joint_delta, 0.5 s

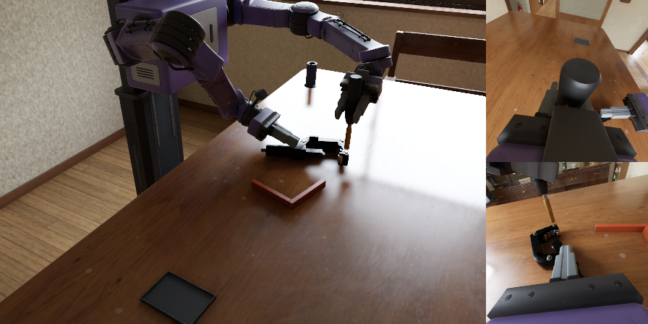R joints 110 25 37 130 -142 -100 -14, 504 -112 54, 94 3 -35, 3 -100 1, 0. L joints 90 9 79 45 0 -65 -65, 637 -102 161, -3 -91 -42, -100 4 -1, 36. Torso joints 639. Camera 880 -1028 600, -43 73 -53, 87 50 -1

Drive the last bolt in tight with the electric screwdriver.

R499498496495502519494500 L487488500476503491491490
